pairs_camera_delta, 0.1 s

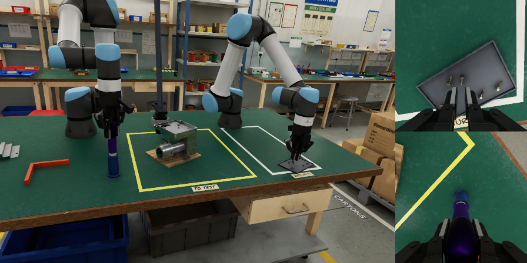R -308 -2 953, -7 94 35, -44 28 -85, 34. L 435 105 1178, -7 93 36, 99 1 15, 11. Camera 544, 7 -93 -36

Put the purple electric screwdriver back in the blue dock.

R: position x=+1 y=+1 z=+0 rotation rx=+0.0 ry=+0.2 rz=-0.4 grip=+22
